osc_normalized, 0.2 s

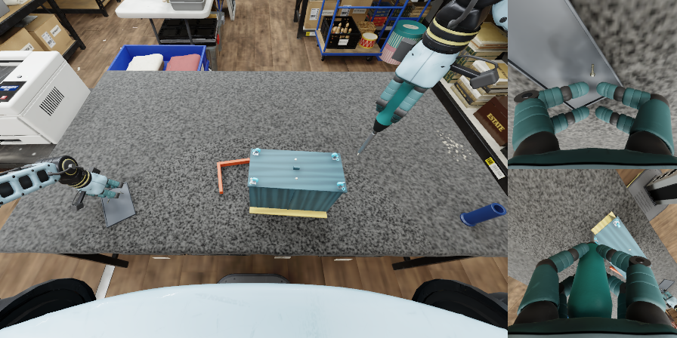R 454 -288 1157, 2 0 -100, -71 71 -1, 8, tips 21 -12 129, 19 13 129, -19 7 128, -19 -9 128. L 444 527 772, 15 -2 -99, 11 99 -1, 8, tips 19 12 109, 19 -12 109, -19 -12 109, -19 12 109. Base. Head 0 58. Camera 123 1 1455, 53 0 -85, 0 -100 0

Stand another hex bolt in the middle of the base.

[0.000, 0.000, 0.000, 0.000, 0.000, 0.000, 1.00, 0.000, 0.000, 0.000, 0.000, 0.000, 0.000, 0.000, 0.000, 0.000, 0.000, 0.000, 0.000, -0.005, 0.001, -0.012, -0.056, 0.002, -0.028, 0.86, 0.000, 0.000, 0.000, 0.000, 0.000, 0.000, 0.000, 0.000, 0.000, 0.000, 0.000, 0.000, 0.000, 0.000, 0.000, 0.000, 0.000]
